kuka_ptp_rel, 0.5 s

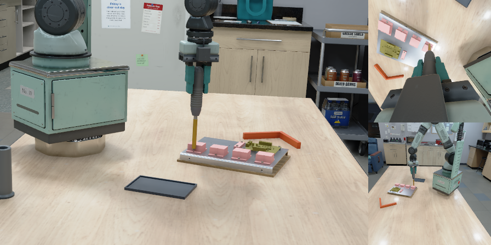R joints -46 26 -9 127 9 28 55, 293 202 201, -1 0 -100, -43 -90 0, 31. Camera 1439 -890 502, -71 66 -24, 67 74 4

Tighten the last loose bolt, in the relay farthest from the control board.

PTP_REL {A1 -1.13, A2 -3.88, A3 -1.26, A4 -0.83, A5 -1.44, A6 4.68, A7 1.31}
GRIP(0.0)
